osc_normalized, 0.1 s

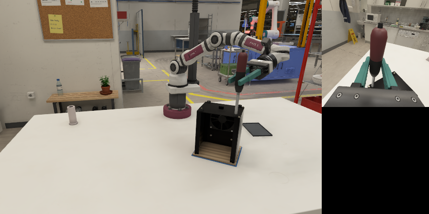R 546 49 328, 33 -89 -30, -94 -34 0, 31. Camera 1206 -345 497, -92 19 -34, 20 98 -1

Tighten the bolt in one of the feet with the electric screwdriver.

[0.000, 0.000, -0.004, 0.000, 0.000, 0.000, 1.00]
